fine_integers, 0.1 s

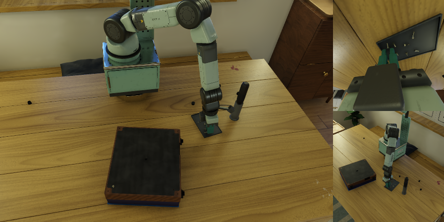R 353 321 27, 5 14 -99, -100 8 -3, 10. Camera 1063 -76 973, -66 17 -73, 20 98 5
35291,32070,2741,-20407,22138,1076,1008

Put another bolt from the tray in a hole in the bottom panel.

35266,32025,2330,-20406,22137,1077,1008
